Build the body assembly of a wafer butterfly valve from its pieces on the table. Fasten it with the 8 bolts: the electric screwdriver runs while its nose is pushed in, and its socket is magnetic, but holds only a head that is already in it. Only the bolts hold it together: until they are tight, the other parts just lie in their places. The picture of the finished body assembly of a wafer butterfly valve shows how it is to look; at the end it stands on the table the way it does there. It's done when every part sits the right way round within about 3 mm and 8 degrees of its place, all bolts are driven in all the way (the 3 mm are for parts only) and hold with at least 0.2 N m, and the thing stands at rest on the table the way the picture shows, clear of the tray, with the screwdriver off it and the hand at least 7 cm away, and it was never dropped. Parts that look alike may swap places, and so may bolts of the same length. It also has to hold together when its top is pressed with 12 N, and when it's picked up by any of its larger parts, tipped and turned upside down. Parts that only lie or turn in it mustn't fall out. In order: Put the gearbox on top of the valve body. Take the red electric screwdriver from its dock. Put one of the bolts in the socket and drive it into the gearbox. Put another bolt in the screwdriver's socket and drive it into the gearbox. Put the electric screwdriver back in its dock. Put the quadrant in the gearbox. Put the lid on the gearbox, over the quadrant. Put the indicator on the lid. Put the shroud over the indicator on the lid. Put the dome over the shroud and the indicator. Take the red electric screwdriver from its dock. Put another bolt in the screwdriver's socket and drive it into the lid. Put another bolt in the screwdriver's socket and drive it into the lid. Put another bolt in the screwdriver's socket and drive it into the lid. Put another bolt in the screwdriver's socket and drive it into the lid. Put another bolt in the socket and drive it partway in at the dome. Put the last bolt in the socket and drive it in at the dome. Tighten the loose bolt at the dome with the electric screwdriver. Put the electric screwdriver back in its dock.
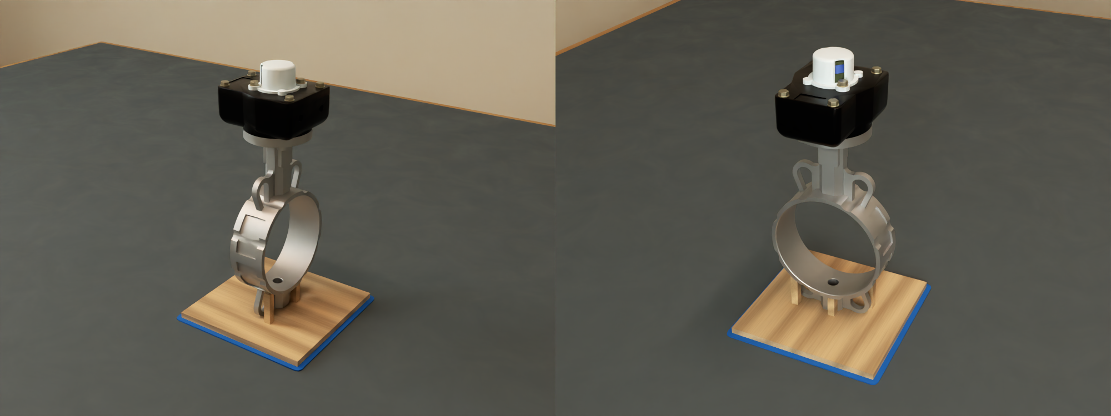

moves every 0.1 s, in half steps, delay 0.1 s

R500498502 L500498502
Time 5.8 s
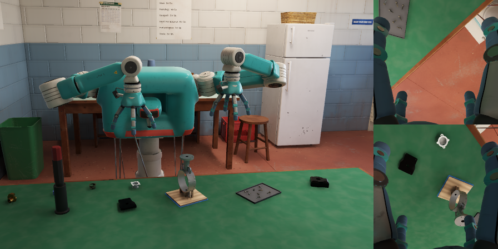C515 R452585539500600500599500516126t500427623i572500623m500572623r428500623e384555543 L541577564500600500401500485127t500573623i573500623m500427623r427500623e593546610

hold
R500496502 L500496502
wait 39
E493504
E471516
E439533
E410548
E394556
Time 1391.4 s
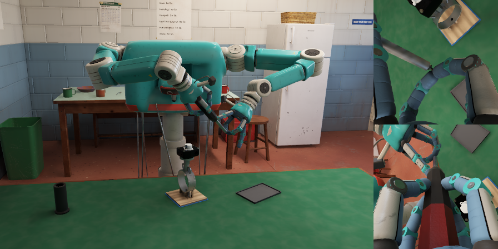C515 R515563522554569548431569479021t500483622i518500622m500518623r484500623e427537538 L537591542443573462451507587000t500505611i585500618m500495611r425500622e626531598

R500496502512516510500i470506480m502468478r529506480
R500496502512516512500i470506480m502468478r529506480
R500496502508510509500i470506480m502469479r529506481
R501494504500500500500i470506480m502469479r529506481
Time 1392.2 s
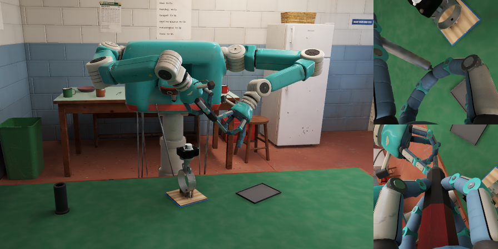C515 R515563522554569548424564494021t500483622i518500622m500518623r484500623e427536538 L537591541443573462451507587000t500505611i585500618m500495611r425500622e626531598

Ri470506480m502469479r529506481
Ri470506480m502469479r529506481
Ri470506480m502468479r529506481
Ri470506480m502468479r529506481
Ri470506480m502469479r529506481
Ri470506480m502469479r529506481
Ri470506480m502468478r529506481
Ri470506480m502468478r529506481
Ri470506480m502468478r529506481
Ri470506480m502469479r529506481
Ri470506480m502469479r529506481
Ri470506480m502469479r529506481
Ri470506480m502468478r529506481
Ri470506480m502468478r529506481
Ri470506480m502468478r529506481
Ri470506480m502469479r529506481
Ri470506480m502469479r529506481
Ri470506480m502469478r529506481
Ri470506480m502468478r529506481
Ri470506480m502468478r529506481
Ri470506480m502469478r529506481
Ri470506480m502469479r529506481
Ri470506480m502469479r529506481 Lm500513488
Ri470506480m502468478r529506481
Ri470506480m502468478r529506481
Ri470506480m502468478r529506481
Ri470506480m502469479r529506481
Ri470506480m502469479r529506481
Ri470506480m502468478r529506481
Ri470506480m502468478r529506481
Ri470506480m502468478r529506481
Ri470506480m502469479r529506481
Ri470506480m502469479r529506481 Lt500493494
Ri470506480m502468478r529506481
Ri470506480m502468478r529506481
Ri470506480m502468478r529506481
Ri470506480m502469479r529506481
Ri470506480m502469479r529506481
Ri470506480m502468478r529506481
Ri470506480m502468478r529506481
Ri470506480m502468478r529506481
Ri470506480m502469478r529506481
Ri470506480m502469478r529506481
Ri470506480m502468478r529506481
Ri470506480m502468478r529506481
Ri470506480m502469478r529506481
Ri470506480m502469479r529506481
Ri470506480m502469478r529506481
Ri470506480m502468478r529506481
Ri470506480m502468478r529506481 L498496502
Ri470506480m502468478r529506481
Ri470506480m502469479r529506481
Ri470506480m502469479r529506481
Ri470506480m502469478r529506481
Ri470506480m502468478r529506481 L498494500
Ri470506480m502468478r529506481
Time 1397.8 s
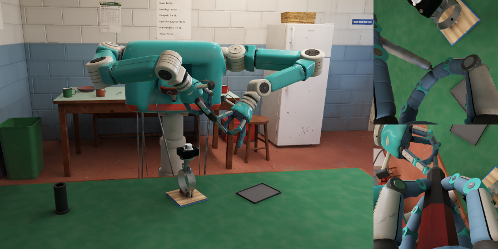C515 R515563522554569548424564494021t500483622i518500622m500518623r484500623e427536538 L537591542443573462451507587000t500505611i585500618m500495611r425500622e626531598

Ri470506480m502469478r529506481
Ri470506480m502469479r529506481
Ri470506480m502469479r529506481
Rt500519490i470506480m502468478r529506481
Ri470506480m502468478r529506481
Ri470506480m502468478r529506481
Ri470506480m502469479r529506481
Ri470506480m502469479r529506481
Ri470506480m502468478r529506481
R500496502i470506480m502468478r529506481
Ri470506480m502468478r528506481
Ri470506480m502469478r528506481
Ri470506480m502469478r528506481
Ri470506480m502469478r528506481
Ri470506480m502468478r528506481
Ri470506480m502469478r528506481
Ri470506480m502469478r528506481
Ri470506480m502469478r528506481
Ri470506480m502469478r528506481
Ri470506480m502469478r528506481
Ri470506480m502469478r528506481
Ri470506480m502469478r528506481
Ri470506480m502469478r528506481
Ri470506480m502469478r528506481
Ri470506480m502469478r528506481
Ri470506480m502469478r528506481
Ri470506480m502469478r528506481
Ri470506480m502469478r528506481
Ri470506480m502469478r528506481
Ri470506480m502469478r528506481
Ri470506480m502469478r528506481
Ri470506480m502469478r528506481
Ri470506480m502469478r528506481
Ri470506480m502469478r528506481
Rt500519489i470506480m502469478r528506481
Ri470506480m502469478r528506481
Ri470506480m502469479r528506481
Ri470506480m502469479r528506481
Ri470506480m502469478r528506481
Ri470506480m502469478r528506481
Ri470506480m502469478r528506481
Ri470506480m502469479r528506481
Ri470506480m502469479r528506481 L501496504
R500496502503504504500i470506480m502469478r528506481
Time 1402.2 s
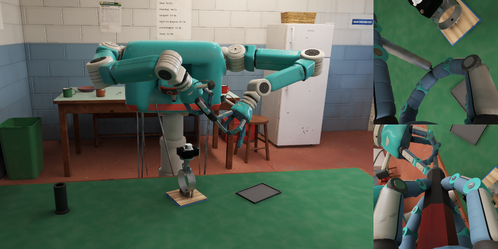C515 R515563522554569548424564494021t500483623i518500622m500518623r484500623e427536538 L536591541443573462451507587000t500505611i585500618m500495611r425500622e626531598

R498494502507510507500i470506480m502468478r528506481
R498494502510514510500i470506480m502469478r528506481
R500496500512516510500i470506480m502469478r528506481 L498498502
R502494500512516510500i470506480m502469478r528506481
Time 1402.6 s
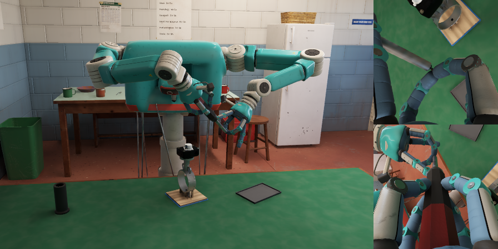C515 R515563522554569548420560503021t500483623i518500622m500518623r484500623e427536538 L536591542443573462451507587000t500505611i585500618m500495611r425500622e626531598

R500494502512514510500i470506480m502469478r528506481
R501494504510514510500i470506480m502469478r528506481 L500496502
R500494502510516512500i470506480m502469478r528506481
R498494502512516512500i470506480m502469479r528506481
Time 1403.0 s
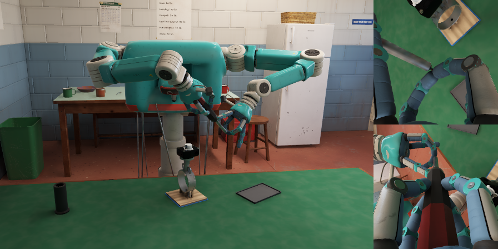C515 R515563522554569548417553517021t500483623i518500622m500517623r484500623e427535538 L536591542443573462451507587000t500505611i585500618m500495611r425500622e626531598

R498494502512514510500i470506480m502469479r528506481
R498496500510514510500i470506480m502469478r528506481
R498494500510514510500i470506480m502469478r528506481
R498494502505506505500i470506480m502469478r528506481
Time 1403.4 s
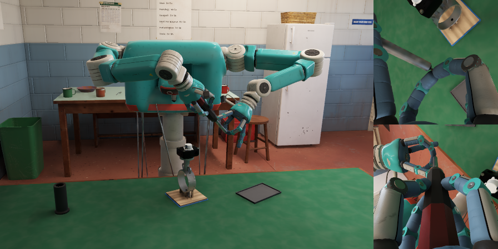C515 R515563522553570548415544531021t500483623i518500622m500518623r484500623e427535538 L536591541443573462451507587000t500505611i585500618m500495611r425500622e626531598

R498494502498498498500i470506480m502468478r528506481
R498494502495496497500i470506480m502468478r528506481
Ri470506480m502469478r528506481
Ri470506480m502469479r528506482
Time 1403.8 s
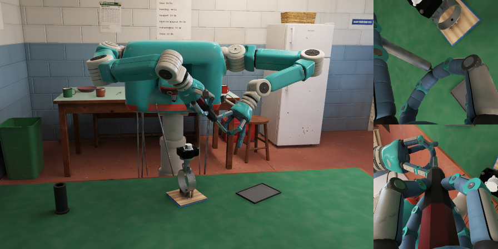C515 R515563522553570548415544531021t500483623i518500623m500517623r484500623e427534538 L536591541443573462451507587000t500505611i585500618m500495611r425500622e626531598

Ri470506480m502469478r528506481
Ri470506480m502468478r528506481
Ri470506480m502468478r528506481
Ri469506480m502469478r528506481
Ri469506480m502469479r528506482
Ri470506480m502469479r528506482
Ri469506479m502468478r528506481
Ri469506479m502468478r528506481
Ri469506479m502468478r528506481 Lt500493495
Ri469506479m502469478r528506481
Ri469506479m502469478r528506481
Ri469506479m502469478r528506481
Ri469506479m502468478r528506481
Ri469506479m502468478r528506481
Ri469506479m502469478r528506481
Ri469506479m502469478r528506481
Ri469506479m502469478r528506481
Ri469506479m502468478r528506481
Ri469506479m502468478r528506481
Ri469506479m502469478r528506481
Ri469506479m502469478r528506481
Ri469506479m502469478r528506481
Ri469506479m502468478r528506481
Ri469506479m502468478r528506481
Ri469505479m502469478r528506481
Ri469505479m502469478r528506481
Ri469505479m502469478r528506481
Ri469505479m502468478r528506481
Ri469505479m502468478r528506481
Ri469505479m502469478r528506481
Ri469505479m502469478r528506481
Ri469505479m502469478r528506481
Ri469505479m502469478r528506481
Ri469505479m502468478r528506481
Ri469505479m502468478r528506481
Ri469505479m502469478r528506481
Ri469505479m503469478r528506481
Ri469505479m503469478r528506481
Ri469505479m503469478r528506481
Ri469505479m503469478r528506481
Ri469505479m503469478r528506481
Ri469505479m503469478r528506481
Ri469505479m503469478r528506481
Ri469505479m503469478r528506481
Ri469505479m503469478r528506481
Ri469505479m503469478r528506481 Lt500494495
Ri469505479m503469478r528506482 Lt500495496m500512489
Ri469505479m503469478r528506482 L500494502
Rt501520488i469505479m503469478r528506482 Lm500511490
Ri469505479m503469478r528506482 L498494500500500500500t500496497m500510491
Ri469505479m503469478r528506482 Lt500498499m500505497
Ri469505479m503469479r528506482 Lt500501500m500499500
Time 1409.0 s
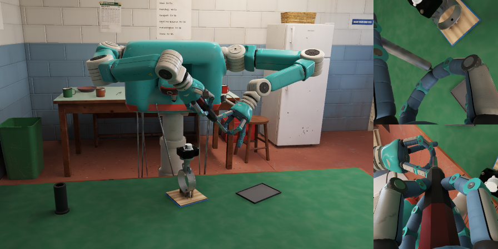C515 R515563522553570548415544531021t500483623i518500623m500518623r484500623e427534538 L536591541443573462451507587000t500505611i585500618m500495611r425500622e626531598

Ri469505479m503469479r528506482 Lt500502500m500498500
Ri469505479m503469479r528506482 Lt500503500m500496500
Ri469505480m503469479r528506482 Lt500504500m500496500
Ri470505480m503469479r528506482 L500496502t500504500i505500496m500496500r491500495
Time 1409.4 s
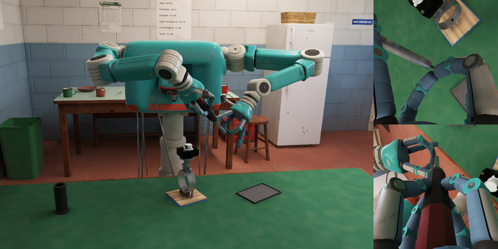C515 R515563522553570548415544531021t500483623i518500622m500518623r484500623e427534538 L536591541443573462451507587000t500507611i585500618m500493611r425500622e626531597

Ri469505480m503469479r528506482 Lt500503500i508500494m500497500r488500494
Ri469505479m503469479r528506482 Li506500495r488500493
Ri469505479m503469479r528506482 Li505500496r489500493
Ri469505480m503469479r528506482 Li508500494
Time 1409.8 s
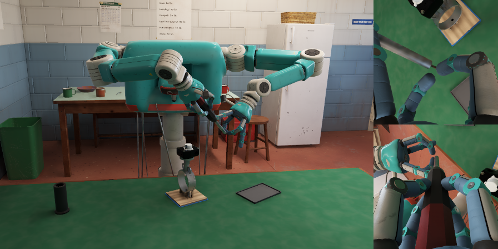C515 R515563522553570548415544531021t500483623i518500622m500518623r484500623e427534538 L536591541443573462451507587008t500511611i588500615m500489611r414500617e626531598

Ri470505480m503469479r528506482 Li508500493r494500495
Ri469505480m503469479r528506482 Lr497500497
Ri469505480m503469479r528506482 Li506500495r497500497
Ri469505479m503469479r528506482 L501498504i503500497
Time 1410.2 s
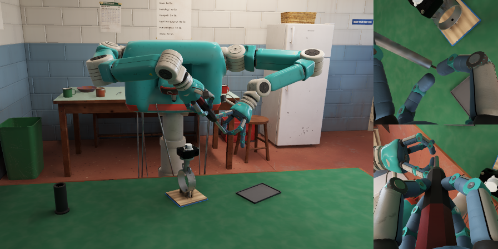C515 R515563522553570548415544530021t500483623i518500622m500518623r484500623e427534538 L536591541443573462451507587009t500511611i593500612m500489611r409500613e626531598

Ri469505480m503469479r528506482 L503500504i503500497r496500497
Ri470505480m503469479r528506482 L503502504i502500498
Ri470505480m503469479r528506482 L503502506i502500498
Ri469505480m503469479r528506482 L505500507i502500498r497500497
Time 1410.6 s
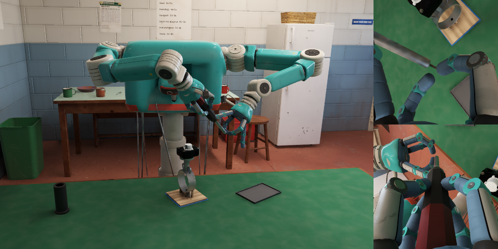C515 R515563522553570548415544530021t500483623i518500622m500518623r484500623e427534538 L537592541443573462451507587009t500511611i593500611m500489611r408500612e626531598

Ri469505479m503469479r528506481 Lr497500497
Ri469505480m503469479r528506482 L501498504r497500497
Ri470505480m503469479r528506482 Li502500498r498500498
Ri470505480m503469479r528506482
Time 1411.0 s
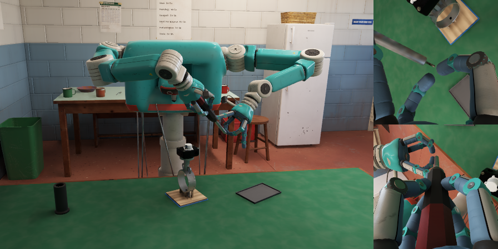C515 R515563522553570548415544530021t500483623i518500622m500518623r484500623e427534538 L538592542443573462451507587009t500511611i592500612m500489611r407500612e626531599

Ri469505480m503469479r528506482 Li502500498
Ri469505479m503469479r528505481 Li502500498r498500498
Ri469505480m503469479r528505482 Lr498500498
Ri470505480m503469479r528505482 Lr498500498
Ri470505480m503469479r528505482 Li504500497
Ri469505480m503469479r528505482
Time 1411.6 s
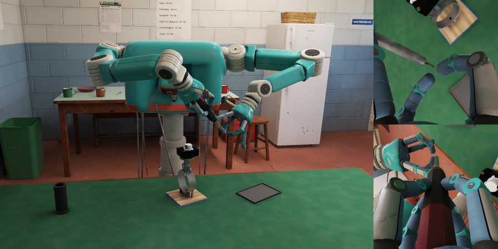C515 R515563522553570548415544531021t500483623i518500622m500518623r484500623e427534538 L537592542443573462451507587009t500511611i590500614m500489611r409500613e626531599

Ri469505479m503469479r528505481
Ri469505480m503469479r528505482 Li503500497
Ri470505480m503469479r528505482 Li503500497
Ri470505480m503469479r528505482
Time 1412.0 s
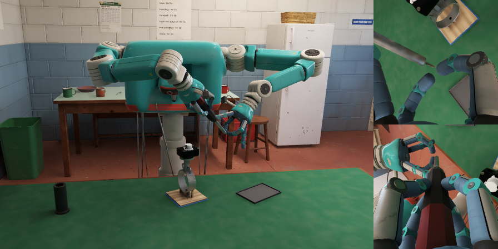C515 R515563522553570548415544531021t500483623i518500622m500518623r484500623e427534538 L537592542443573462451507587009t500511611i594500611m500489611r410500614e626531599

Ri469505480m503469479r528505482 Li502500498
Ri469505479m503469479r528505481
Ri469505480m503469479r528505482
Ri470505480m503469479r528505482 Li502500498
Ri470505480m503469479r528505482 Li502500498
Ri469505480m503469479r528505482 Li502500498
Ri469505479m503469479r528505481
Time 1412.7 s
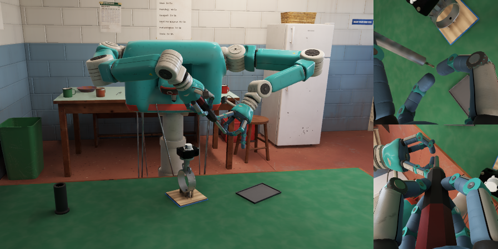C515 R515563522553570548415544531021t500483623i518500622m500518623r484500623e427534538 L537592542443573462451507587009t500511611i591500613m500489611r410500614e626531599

Ri469505480m503469479r528505482
Ri470505480m503469479r528505482
Ri470505480m503469479r528505482
Ri469505480m503469479r528505482
Ri469505479m503469479r528505481
Ri469505480m503469479r528505482
Ri470505480m503469479r528505482
Ri470505480m503469479r528505482
Ri469505480m503469479r528505482
Ri469505479m503469479r528505481
Ri469505479m503469479r528505481
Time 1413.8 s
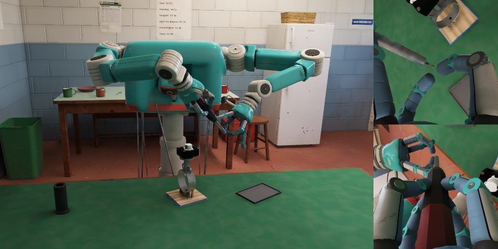C515 R515563522553570548415544531021t500483623i518500622m500518623r484500623e427534538 L537592542443573462451507587009t500511611i590500614m500489611r410500614e626531599

Ri470505480m503469479r528505482
Ri470505480m503469479r528505482
Ri470505480m503469479r528505482
Ri469505479m503469479r528505481
Ri469505479m503469479r528505481
Ri469505480m503469479r528505482
Ri470505480m503469479r528505482
Ri470505480m503469479r528505482
Ri469505480m503469479r528505482
Ri469505479m503469479r528505481
Ri469505479m503469479r528505481
Ri470505480m503469479r528505482
Ri470505480m503469479r528505482
Ri470505480m503469479r528505482
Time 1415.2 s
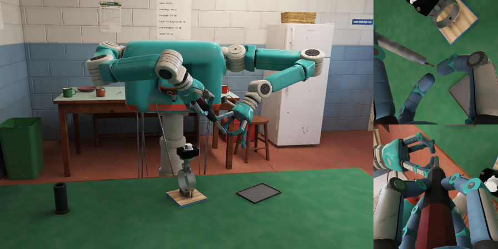C515 R515563522553570548415544531021t500483623i518500622m500518623r484500623e427534538 L537592542443573462451507587009t500511611i590500614m500489611r410500614e626531599

Ri469505479m503469479r528505481
Ri469505479m503469479r528505481
Ri469505480m503469479r528505482
Ri470505480m503469479r528505482
Ri470505480m503469479r528505482
Ri469505479m503469479r528505481
Ri469505479m503469479r528505481
Ri469505480m503469479r528505482
Ri470505480m503469479r528505482
Ri470505480m503469479r528505482
Ri469505479m503469479r528505481
Ri469505479m503469479r528505481
Ri469505480m503469479r528505482
Ri470505480m503469479r528505482
Ri470505480m503469479r528505482
Ri469505479m503469479r528505481
Ri469505479m503469479r528505481
Ri469505480m503469479r528505482
Ri470505480m503469479r528505482
Ri470505480m503469479r528505482
Ri469505479m503469479r528505481
Ri469505479m503469479r528505481
Ri469505480m503469479r528505482
Ri470505480m503469479r528505481
Ri470505480m503469479r528505482
Ri469505479m503469479r528505481
Ri469505479m503469479r528505481
Ri469505479m503469479r528505481
Ri470505480m503469479r528505481
Ri470505480m503469479r528505481
Ri470505480m503469479r528505482
Ri469505479m503469479r528505481
Rt501520488i469505479m503469479r528505481
Rt501520488i469505479m503469479r528505481
Rt501520488i470505480m503469479r528505481
Rt501520488i470505480m503469479r528505481
Ri470505480m503469479r528505482
Rt501520488i469505479m503469479r528505481
Rt501520488i469505479m503469479r528505481
